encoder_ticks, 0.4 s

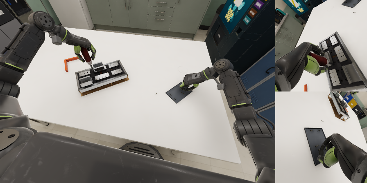R joints 46 29 -31 67 78 -92 -76, 525 -203 13, 1 0 -100, -5 100 0, 0, tips 18 41 106, 19 54 107, 7 45 63, -10 43 56, -22 42 51. L joints 54 63 -33 85 89 -81 -33, 511 387 175, -1 5 -100, -70 71 4, 35, tips 16 -18 124, 24 -68 125, 6 -68 125, -10 -43 56, -22 -42 50. Torso joints 358. Base. Head 12 56. Camera 92 15 555, 55 12 -83, 21 -98 0
2575,2373,1694,2812,2935,1002,1188,0,18,41,106,19,54,107,7,45,63,-10,43,56,-22,42,51,2657,2761,1669,3018,3061,1123,1672,35,16,-18,124,24,-68,125,6,-68,125,-10,-43,56,-22,-42,50,358,0,0,2048,2183,2681

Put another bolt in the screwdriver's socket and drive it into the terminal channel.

2576,2372,1694,2811,2935,1002,1187,0,19,44,105,20,48,103,7,45,63,-10,43,56,-22,42,51,2661,2757,1665,3008,3058,1116,1668,35,15,-18,123,24,-68,125,6,-69,125,-10,-44,56,-21,-42,50,358,0,0,2048,2183,2681
